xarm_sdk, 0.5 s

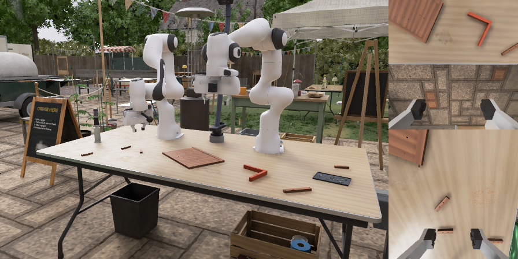R 477 -287 152, 1 0 -100, 98 -20 1, 50. L 633 252 355, 0 0 -100, 0 100 0, 80. Camera 1811 738 511, -87 -44 -21, -45 89 0
right.set_servo_cartesian([477.5, -286.8, 151.5, 179.7, -0.3, 78.5])
right.set_gripper_position(531)
left.set_servo_cartesian([632.6, 252.0, 355.2, -179.9, 0.0, -179.9])
left.set_gripper_position(850)

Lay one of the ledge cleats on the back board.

right.set_servo_cartesian([432.2, -318.8, 105.2, 179.6, -0.1, 101.7])
